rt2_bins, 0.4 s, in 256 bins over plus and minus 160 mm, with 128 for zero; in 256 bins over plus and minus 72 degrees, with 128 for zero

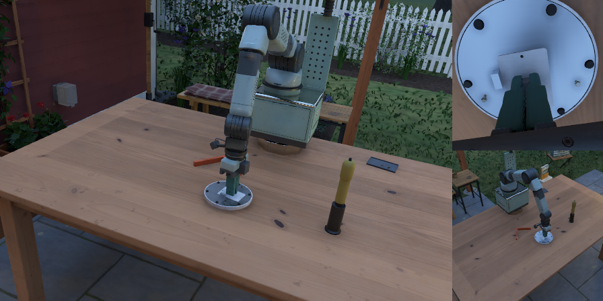R 499 -31 34, 1 0 -100, -99 15 -1, 7. Camera 1514 310 696, -84 -31 -44, -38 92 8

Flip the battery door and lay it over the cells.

0 128 128 128 128 128 128 201
